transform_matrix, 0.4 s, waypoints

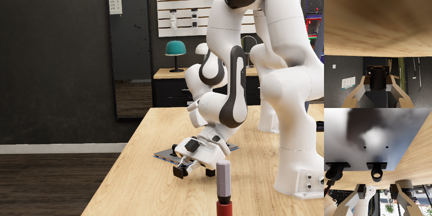R 310 -68 76, -37 34 -86, -69 -72 1, 43. L 415 330 60, 64 55 -54, -65 76 0, 25. Camera 285 1830 600, 13 -97 -22, -99 -12 -5
right matrix: 0.622 -0.689 -0.372 0.310 -0.599 -0.725 0.340 -0.068 -0.504 0.012 -0.864 0.076; gripper: 0.043
left matrix: -0.408 -0.652 0.639 0.415 -0.351 0.758 0.549 0.330 -0.843 0.000 -0.538 0.060; gripper: 0.025

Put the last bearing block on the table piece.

right matrix: 0.590 -0.743 -0.315 0.361 -0.662 -0.669 0.337 -0.140 -0.461 0.010 -0.887 0.107; gripper: 0.007
left matrix: -0.393 -0.853 0.342 0.401 -0.647 0.521 0.556 0.257 -0.653 -0.003 -0.758 0.099; gripper: 0.000
